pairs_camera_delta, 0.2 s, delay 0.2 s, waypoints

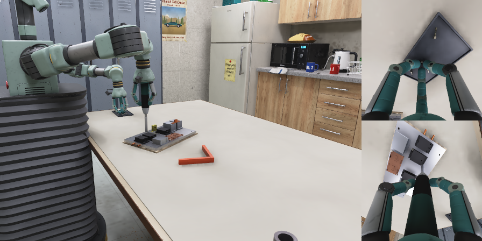R -154 -82 1194, 3 95 31, -80 -16 58, 26, tips 0 -22 145, 21 13 146, -14 9 145. L -366 -57 1673, 8 97 23, -9 -22 97, 8, tips 0 12 146, 11 -6 147, -10 -6 147. Base. Camera 421, 1 -96 -27

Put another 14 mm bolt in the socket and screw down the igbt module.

R: position x=+0 y=+1 z=+0 rotation rx=+0.1 ry=+0.0 rz=+0.0 grip=-14 thumb thumb_x=+0 thumb_y=+29 thumb_z=-17 index index_x=-35 index_y=-23 index_z=-27 middle middle_x=+33 middle_y=-20 middle_z=-29 | L: position x=+0 y=+3 z=+0 rotation rx=+0.0 ry=-0.3 rz=-0.3 grip=-1 thumb thumb_x=+0 thumb_y=+0 thumb_z=+0 index index_x=+0 index_y=+0 index_z=-1 middle middle_x=+0 middle_y=+0 middle_z=-1 | base forward=+0 left=+1 turn_left=+0.0
